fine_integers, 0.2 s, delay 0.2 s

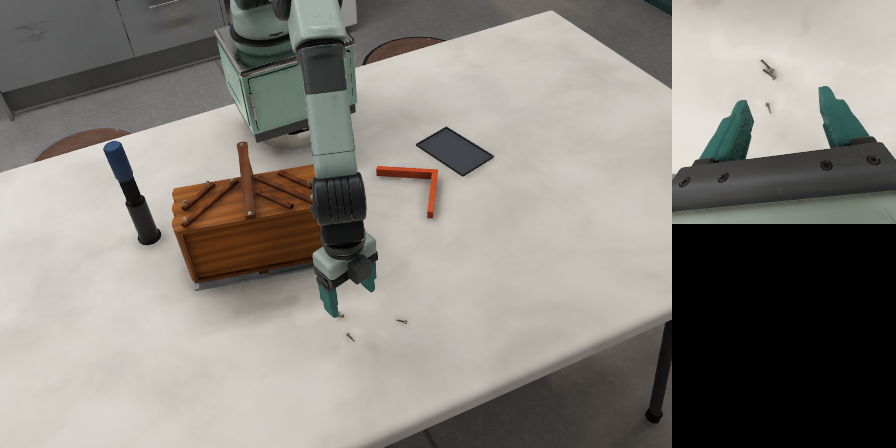R 591 -112 66, 0 0 -100, -27 96 0, 70. Camera 1240 -337 920, -67 22 -70, 38 92 -8
59060,-11182,6628,-4331,31063,31,7006

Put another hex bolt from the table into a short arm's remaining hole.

58972,-11485,5846,-8594,29353,391,3406
